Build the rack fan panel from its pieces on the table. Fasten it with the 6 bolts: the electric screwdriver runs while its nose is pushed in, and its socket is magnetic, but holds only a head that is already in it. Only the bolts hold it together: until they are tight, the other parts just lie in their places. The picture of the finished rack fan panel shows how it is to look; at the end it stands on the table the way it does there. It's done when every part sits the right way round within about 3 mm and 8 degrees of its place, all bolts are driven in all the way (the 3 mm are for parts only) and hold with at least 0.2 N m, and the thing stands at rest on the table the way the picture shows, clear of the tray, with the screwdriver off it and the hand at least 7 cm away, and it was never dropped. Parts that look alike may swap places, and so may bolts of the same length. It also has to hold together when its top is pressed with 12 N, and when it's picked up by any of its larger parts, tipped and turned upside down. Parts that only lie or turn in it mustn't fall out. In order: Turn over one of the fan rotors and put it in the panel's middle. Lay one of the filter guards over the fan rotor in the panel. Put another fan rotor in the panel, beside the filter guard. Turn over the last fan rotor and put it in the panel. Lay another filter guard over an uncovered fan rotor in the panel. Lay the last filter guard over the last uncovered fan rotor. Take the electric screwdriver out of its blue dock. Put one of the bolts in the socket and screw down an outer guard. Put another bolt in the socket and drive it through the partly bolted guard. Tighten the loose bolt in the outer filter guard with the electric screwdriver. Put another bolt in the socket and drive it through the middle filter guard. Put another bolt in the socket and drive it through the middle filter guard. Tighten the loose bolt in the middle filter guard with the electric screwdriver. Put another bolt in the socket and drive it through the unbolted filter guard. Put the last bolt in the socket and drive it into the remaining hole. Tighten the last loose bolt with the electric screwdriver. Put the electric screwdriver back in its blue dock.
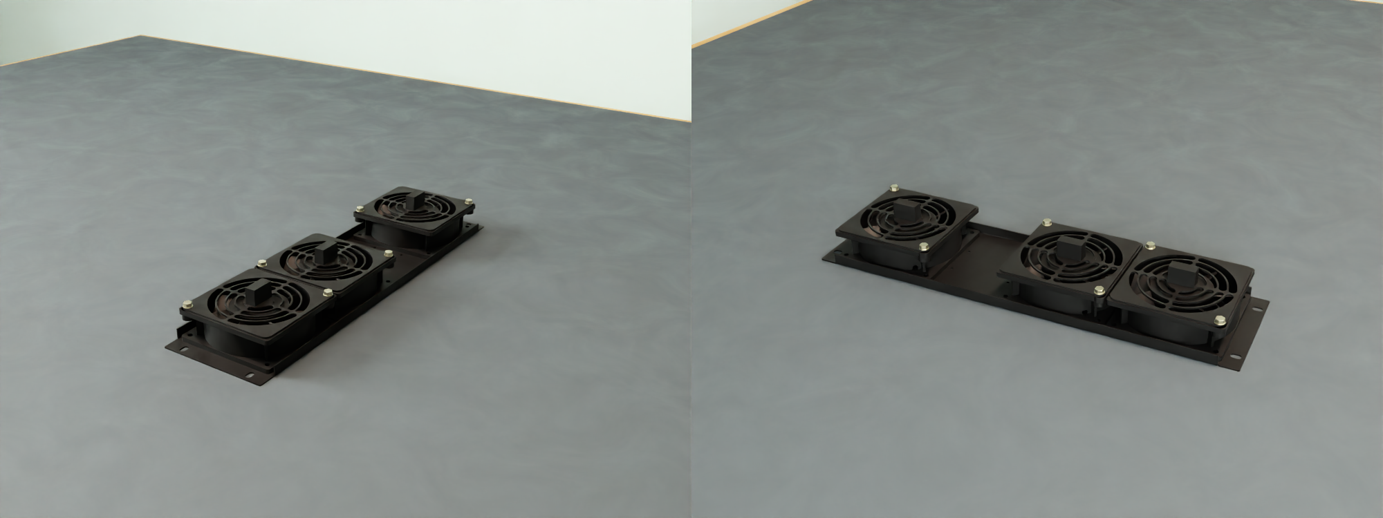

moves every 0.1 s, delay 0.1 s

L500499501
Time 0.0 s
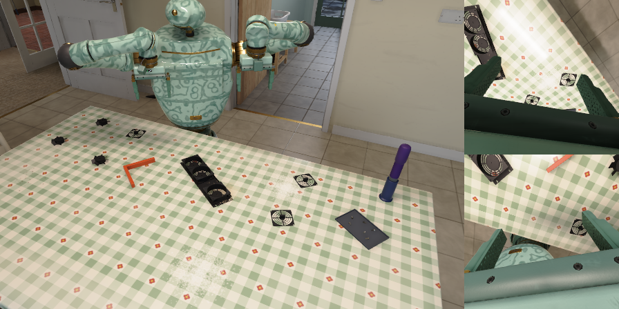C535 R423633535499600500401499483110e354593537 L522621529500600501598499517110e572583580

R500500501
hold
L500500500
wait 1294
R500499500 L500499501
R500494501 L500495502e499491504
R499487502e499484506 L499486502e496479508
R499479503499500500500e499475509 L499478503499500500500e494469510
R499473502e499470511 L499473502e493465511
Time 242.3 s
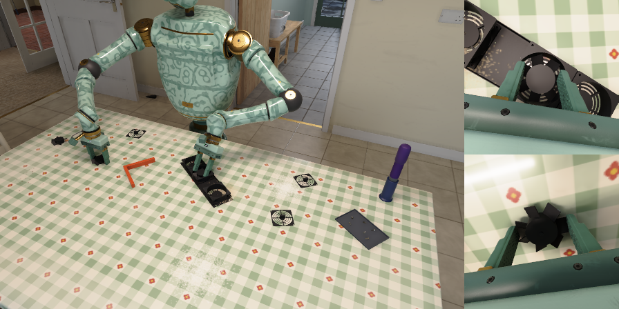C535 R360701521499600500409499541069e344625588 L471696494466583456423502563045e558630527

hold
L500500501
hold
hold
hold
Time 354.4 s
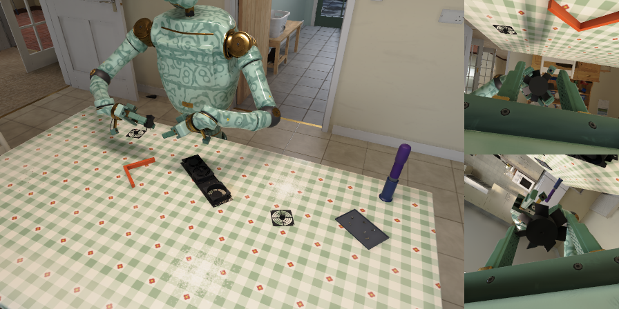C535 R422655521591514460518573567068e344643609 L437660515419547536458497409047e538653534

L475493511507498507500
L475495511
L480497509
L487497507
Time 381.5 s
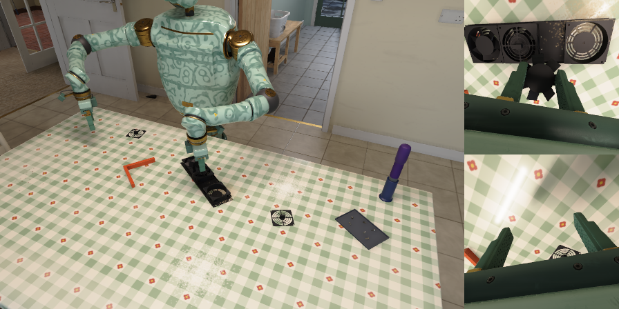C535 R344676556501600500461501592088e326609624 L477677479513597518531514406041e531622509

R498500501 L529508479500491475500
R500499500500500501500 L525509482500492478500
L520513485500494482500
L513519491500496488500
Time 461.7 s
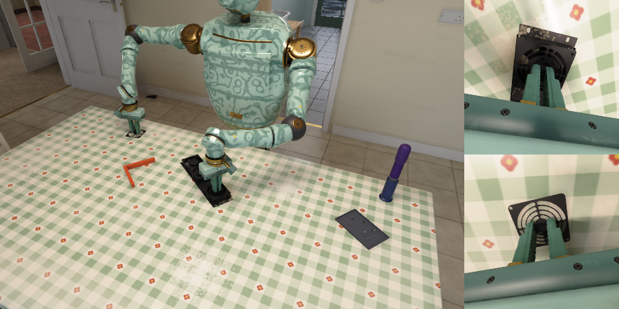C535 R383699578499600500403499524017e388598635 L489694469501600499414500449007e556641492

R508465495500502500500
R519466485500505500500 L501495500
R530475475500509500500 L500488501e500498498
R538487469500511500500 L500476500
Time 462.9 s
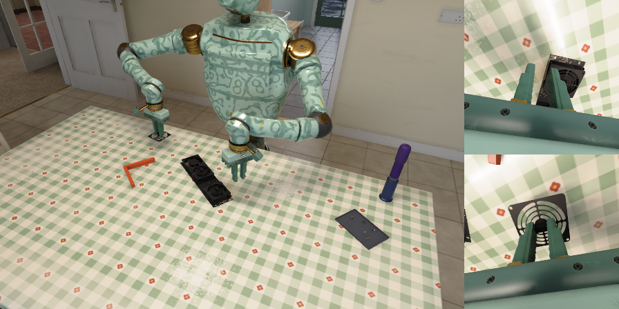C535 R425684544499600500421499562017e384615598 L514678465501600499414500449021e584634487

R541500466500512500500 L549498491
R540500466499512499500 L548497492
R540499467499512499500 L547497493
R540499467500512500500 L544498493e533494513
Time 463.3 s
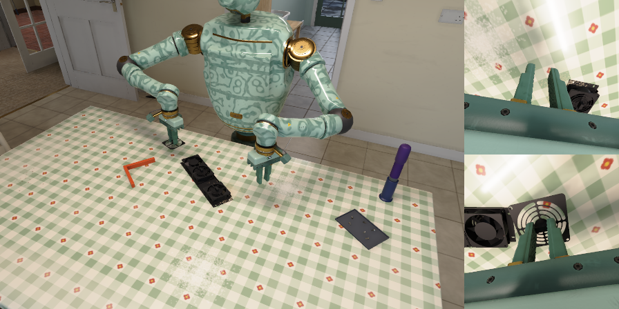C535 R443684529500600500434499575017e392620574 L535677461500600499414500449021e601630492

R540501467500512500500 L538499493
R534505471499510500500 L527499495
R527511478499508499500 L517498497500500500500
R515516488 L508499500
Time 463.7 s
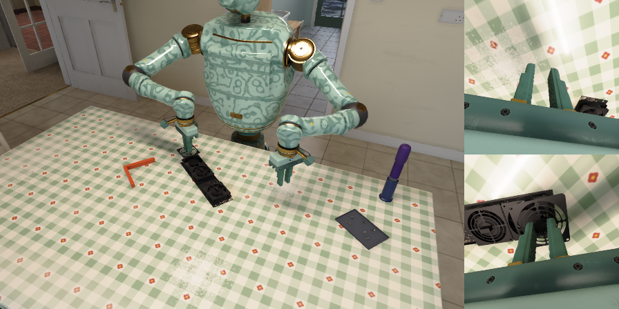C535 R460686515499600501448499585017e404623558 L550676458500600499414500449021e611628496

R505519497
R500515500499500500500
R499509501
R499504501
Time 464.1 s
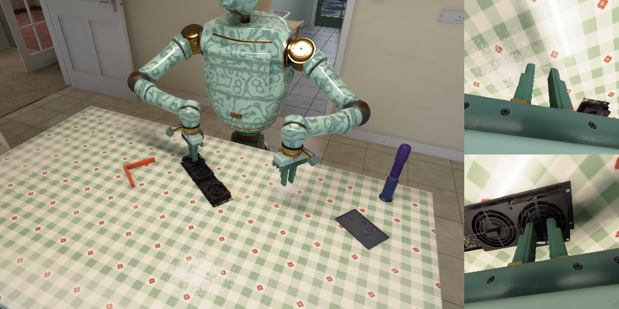C535 R461692514500600500449500586017e406627558 L551676458500600499414500449021e611628496

hold
hold
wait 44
R500501501
R500502501500501501500
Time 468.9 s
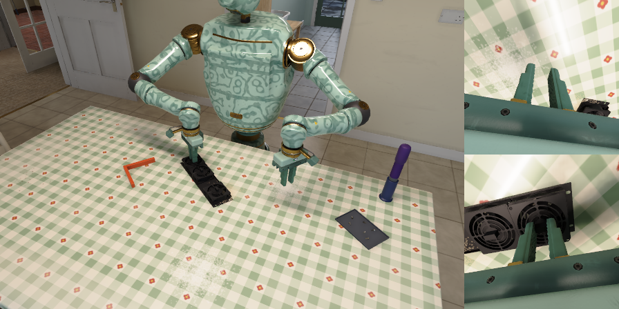C535 R461693514500600500449500586017e406628558 L551676458500600499414500449021e611628496

R499503501
hold
R500501501
R501501500
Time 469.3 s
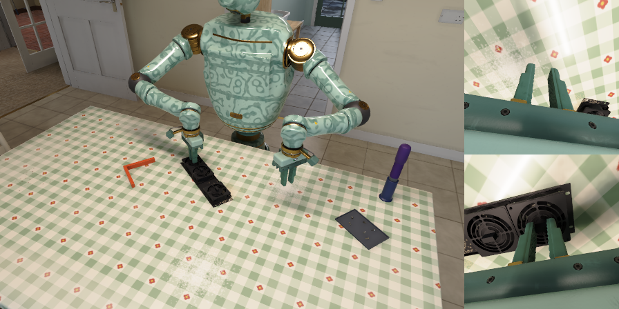C535 R461694515499600500450499586017e406628558 L551676458500600499414500449021e611628496

hold
hold
hold
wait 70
R500501501501500500514 L499497501
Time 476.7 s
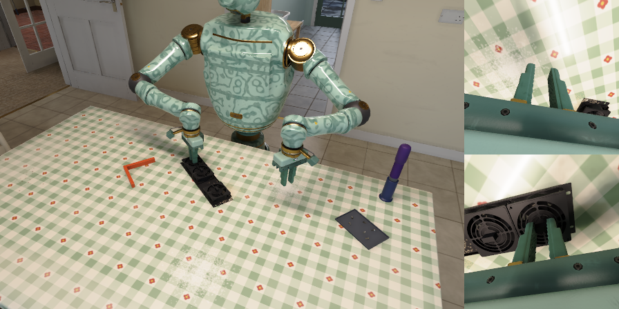C535 R461694514499600500450499586017e406628558 L551676459500600499414500449021e611628496

L495492504
L488484508
R500499500 L480475512
R500495500 L475468516
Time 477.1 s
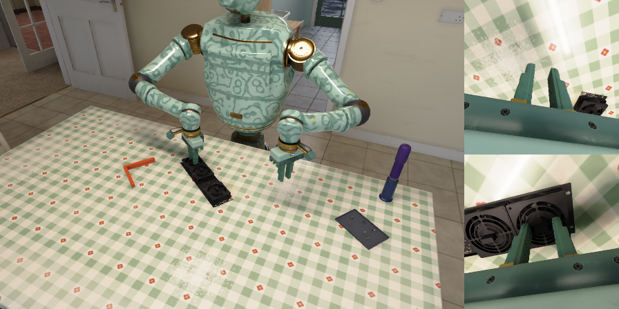C535 R461695515499600501450498586031e406628558 L545670462500600499414500449021e609626493

R500490501 L473463518
R500481501 L471460519
R499470500 L470459519
R500468501 L469459519
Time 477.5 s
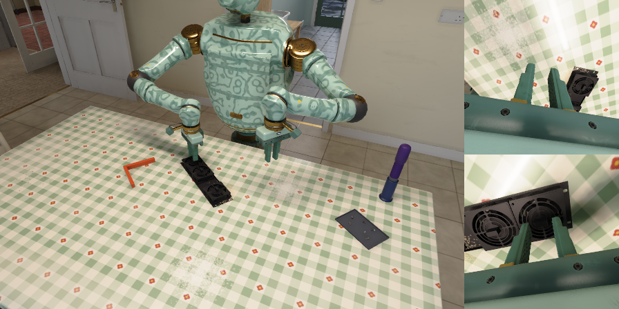C535 R461685515499600501450499586031e405623556 L531651470500600499414500449021e601616485

R500476501500500500500 L470460519
R500486500 L471462518
L473464517
L478470514
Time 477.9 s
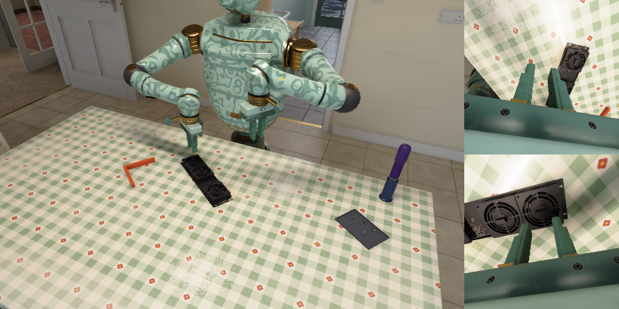C535 R461680515499600501450499586031e403618555 L519635477501600499414500449021e589602478

L485479510
L492489505e493487498
L497496502
hold
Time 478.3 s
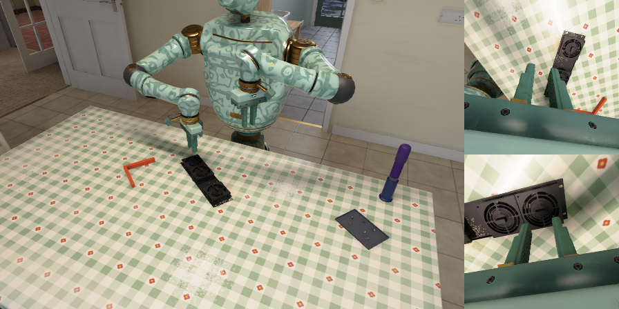C535 R461680515499600501450499586031e403618555 L516631479501600499414500449021e585596477

hold
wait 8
B500501500
B500504500
B499509500
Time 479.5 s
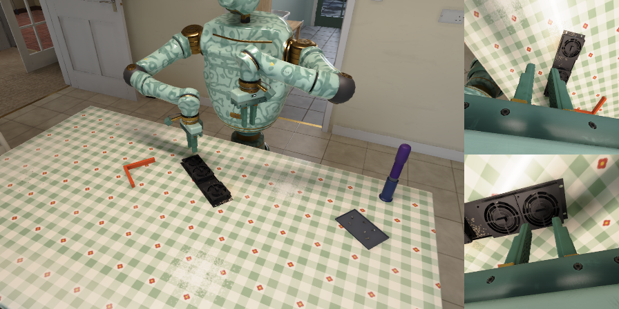C535 R461680515499600501450499586031e404618555 L516631479501600499414500449021e585596477

R501499500 B498515500
B498520500
B497524500
B497529500
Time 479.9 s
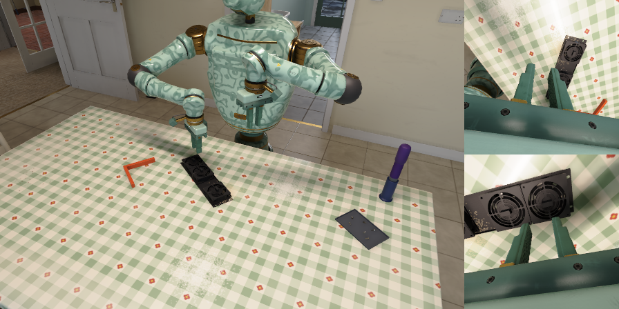C535 R470680512499600501450499586031e412618552 L524631476501600499414500449021e593596474

B497533500
B496537500
B495542500
B495545500
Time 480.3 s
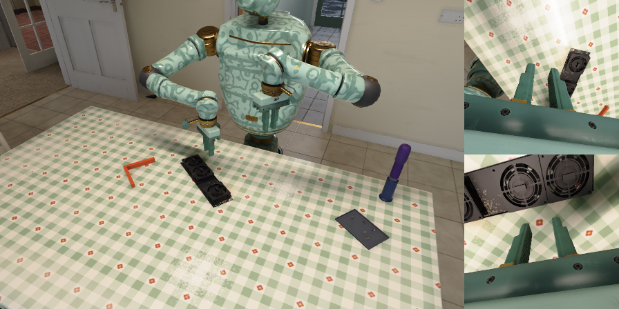C535 R482680507499600501450499586031e427618547 L537631472501600499414500449021e608596469

B495549500
B495551500
B494554500
B494556500
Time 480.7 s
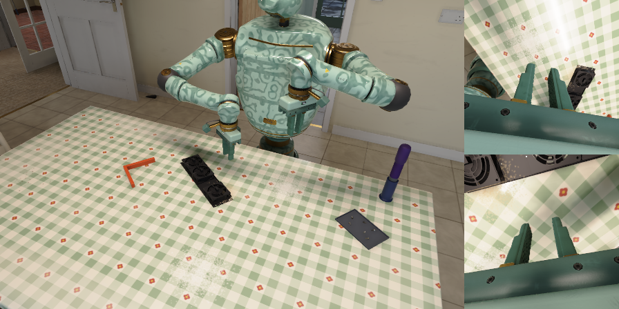C535 R503680500499600501450499586031e448618540 L558631465500600499414500449021e630596462

B494558500
B494558500
B493559500
B493559500
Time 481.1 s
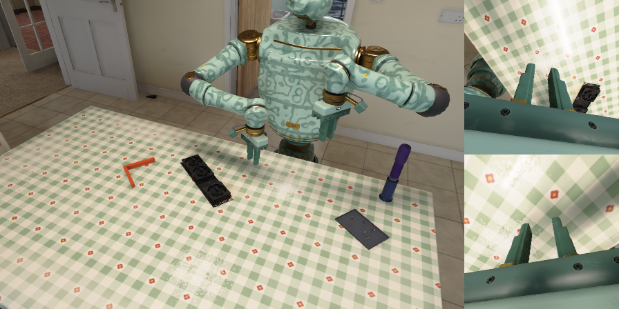C535 R527680492499600501450499586031e473618532 L582631457500600499414500449021e654596454

B494560500
B494559500
B494558500
L500499501 B494556500
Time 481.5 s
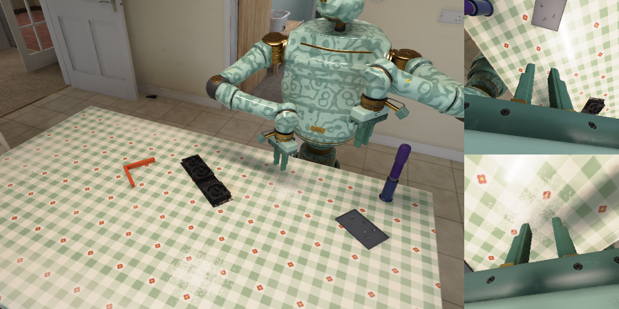C535 R552680484499600501450499586031e497618524 L607631449500600499414500449021e679596446

B494554500
B494551500
B495548500
B495546500
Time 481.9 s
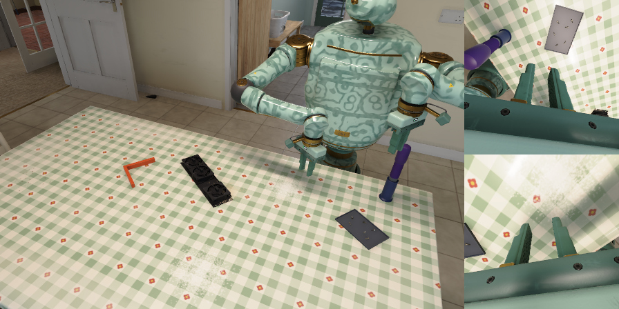C535 R577679476499600501450499586031e519618516 L632631441500600499414500449021e700596438

B495542500
B496538501
B497533500
B497529500
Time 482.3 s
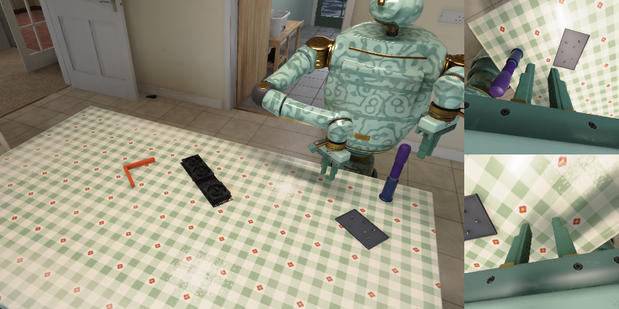C535 R591679471499600501449499586031e535618511 L646631436500600499414500449021e716596433

B497525500
B498520500
B499515500
B499509500
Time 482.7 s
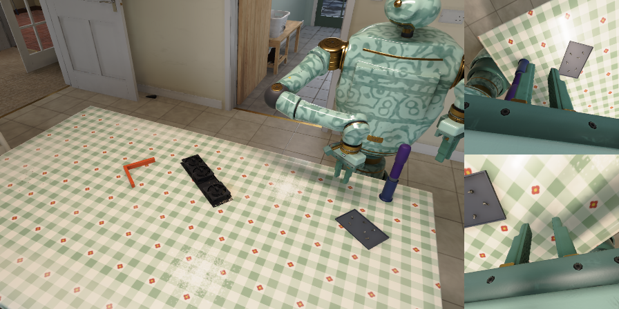C535 R601679468499600501449499586031e544618508 L656631432500600499414500449021e725596430

B499504500
hold
hold
hold
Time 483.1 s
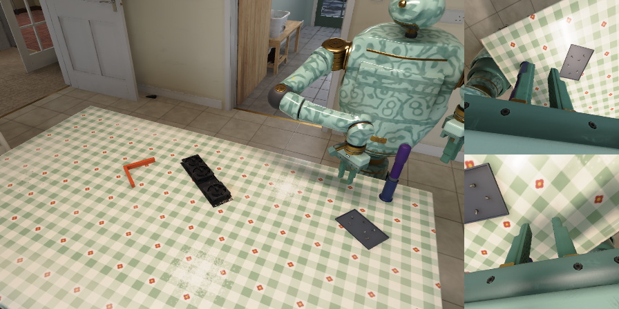C535 R602679467499600501449499586031e545618508 L657631432500600499414500449021e726596430

hold
hold
hold
hold
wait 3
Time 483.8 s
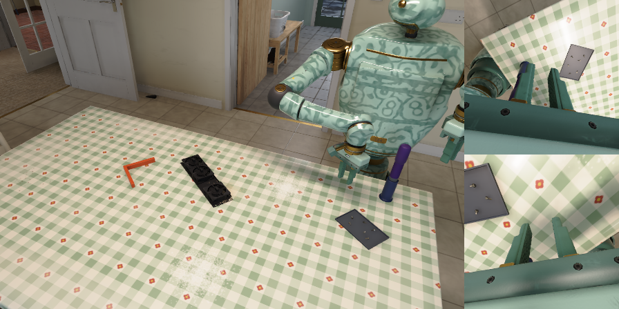C535 R602679467499600501449499586031e545618508 L657631432500600499414500449021e726596430

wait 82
R501497501500500500533
R504491501500499500500
R508482500500497500500
R513471500500495500500
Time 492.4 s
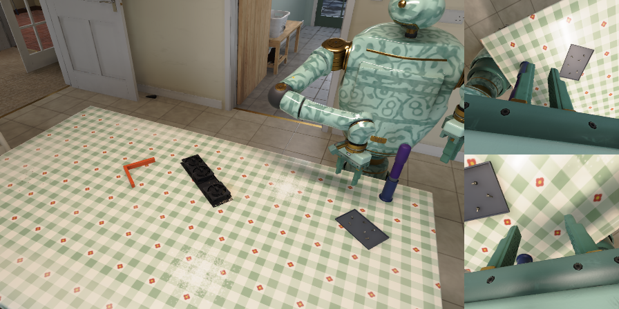C535 R604676467499600501448499585064e545616506 L657631432500600499414500449021e726596430

R517462501500493500500
R519456501500492500500
R521454501500491500500e511468484
R522453501500490500500
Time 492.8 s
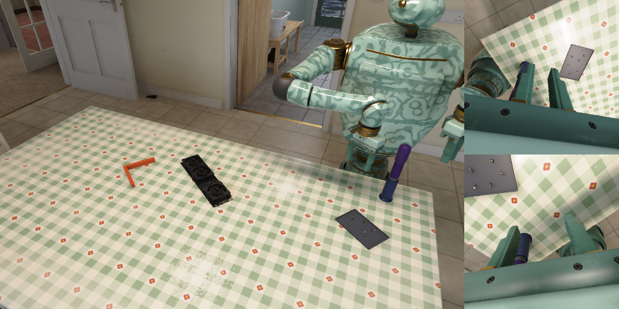C535 R613655467499600500436499577064e549602499 L657631432500600499414500449021e726596430

R523454501501490500500
R525455500501490500500e519468485
R529458500500488500500
R534461501500486499500
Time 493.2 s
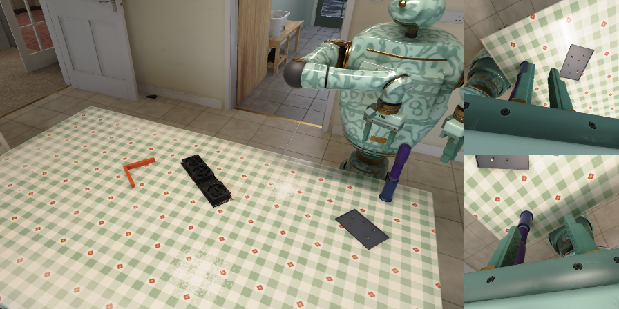C535 R623638467499600500426499567064e557588493 L657631432501600499414500449021e726596430

R538469501500485500500
R542483501500483500500e536491482
R540499500500484499500
R531517500500488499500
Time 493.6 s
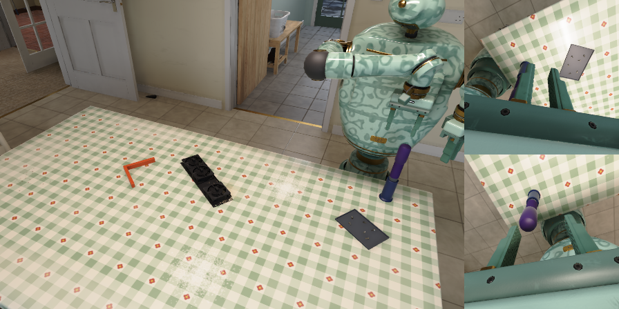C535 R642631467499600500411499546064e572583486 L657631432500600499414500449021e726596430

R520524501500492500500
R510522502e508521495
R503514501
R500506500499500499500
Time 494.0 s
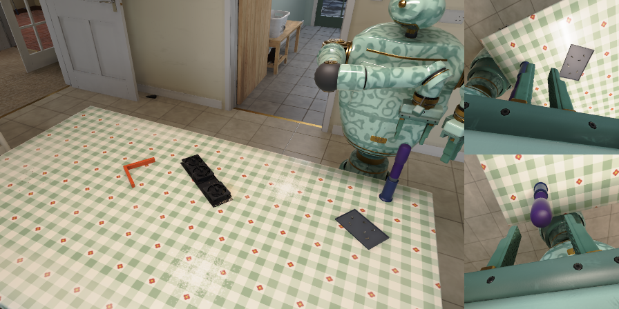C535 R646639467499600500409499541064e577590483 L657631432500600499414500449021e726596430

hold
hold
hold
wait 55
R500502501
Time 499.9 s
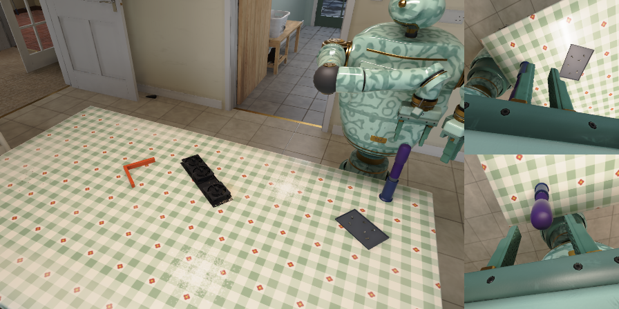C535 R645639467499600500409499541064e576591483 L657631432500600499414500449021e726596430

R500506501
R500512500
R500519500
R499524501
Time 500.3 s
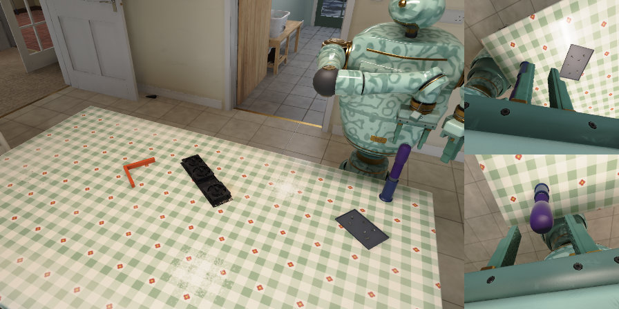C535 R645646467499600500409499541064e576595483 L657631432500600499414500449021e726596430

R499527501e499524501
R500526501
R500523501
R500518500
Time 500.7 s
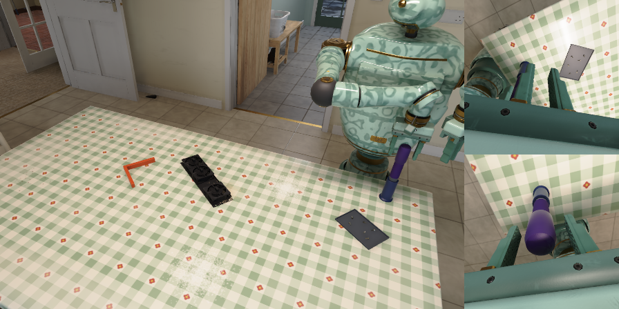C535 R645656467499600500409499541064e576604483 L657631432500600499414500449021e726596430

R500512500
R501506500
R501502501
R500500501
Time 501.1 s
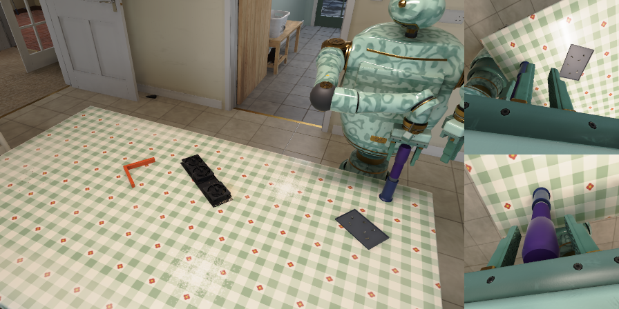C535 R645659467499600500409499541064e576606484 L657631432500600499414500449021e726596430

hold
R500500500500500500460
R500500500500500500460
R500500501500500500460
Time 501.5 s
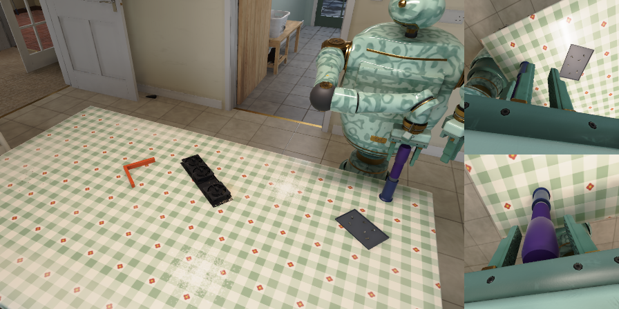C535 R645659467499600500409500541037e576607484 L657631432500600499414500449021e726596430

R500499501500500500490
R500499501500500500490
R500499501500500500490
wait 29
R500495501e501499499
R500488501
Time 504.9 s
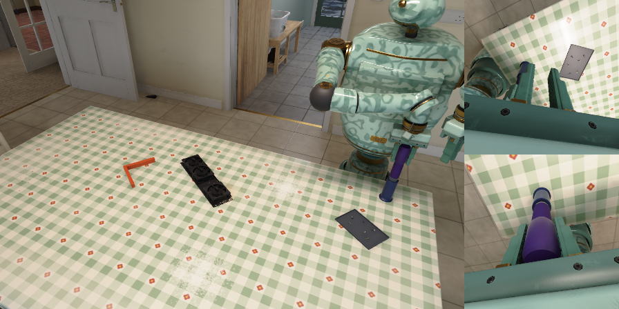C535 R645659467500600499409500541037e576607484 L657631432500600499414500449021e726596430

R500478500
R500468500
R501462501e501472498
R500461500
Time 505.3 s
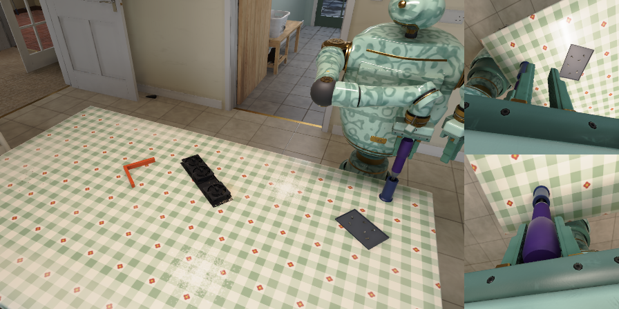C535 R645649467500600500409500541037e576597483 L657631432500600499414500449021e726596430

R499459500
R497457500
R484465504e487475508
R465479509
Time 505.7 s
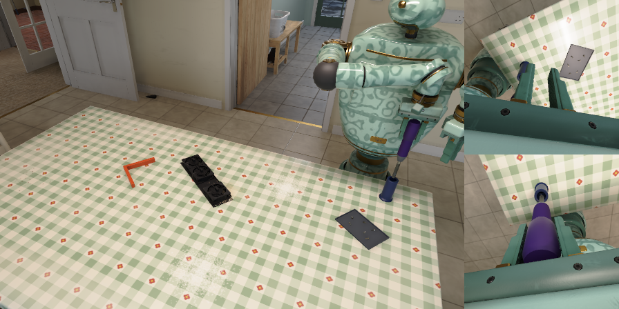C535 R644632467499600500409500541037e573584485 L657631432500600499414500449021e726596430

R453490511500500500500
R448495511e456502525
R449498512
R449500512
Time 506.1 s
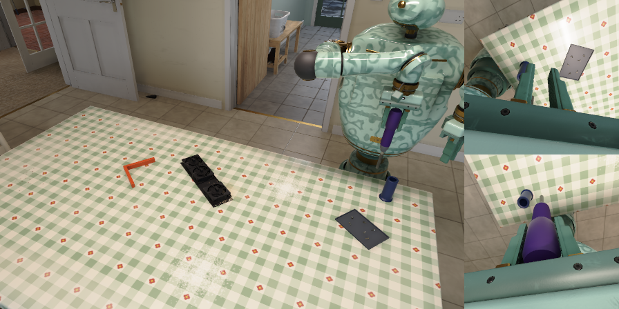C535 R621628472500600499409500541037e554584495 L657631432500600499414500449021e726596430

R449501511e460508534
R449500511
R452499510
R456498510e474507535
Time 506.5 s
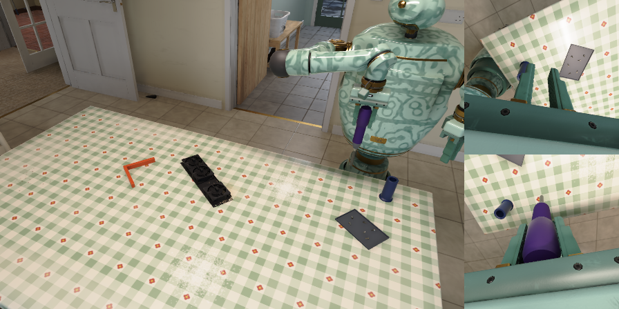C535 R602628476500600499409500541037e538587511 L657631432500600499414500449021e726596430

R466499508
R478500505
R489500503
R496499501
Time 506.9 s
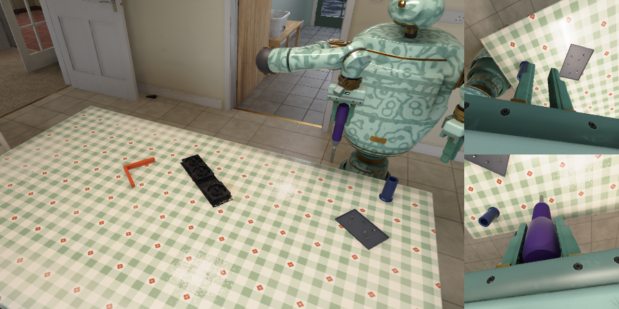C535 R589628479500600499409500541037e533589520 L657631432500600499414500449021e726596430

hold
hold
hold
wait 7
B501494500
